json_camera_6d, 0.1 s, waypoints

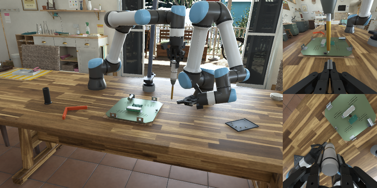R 185 -170 1162, -2 94 35, -52 -31 79, 35. L 235 46 1230, -93 14 33, 27 -34 90, 0. Camera 1338, 1 -93 -37
{"right": {"position": [0.185, -0.170, 1.162], "rotation": [-0.851, 0.169, -0.497, -0.524, -0.309, 0.794], "gripper": 0.035}, "left": {"position": [0.235, 0.046, 1.230], "rotation": [-0.240, -0.929, -0.281, 0.269, -0.341, 0.901], "gripper": 0.000}}

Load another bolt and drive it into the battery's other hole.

{"right": {"position": [0.086, -0.158, 1.157], "rotation": [-0.852, 0.169, -0.496, -0.524, -0.309, 0.794], "gripper": 0.023}, "left": {"position": [0.325, 0.062, 1.197], "rotation": [-0.479, -0.867, -0.138, 0.350, -0.333, 0.876], "gripper": 0.000}}
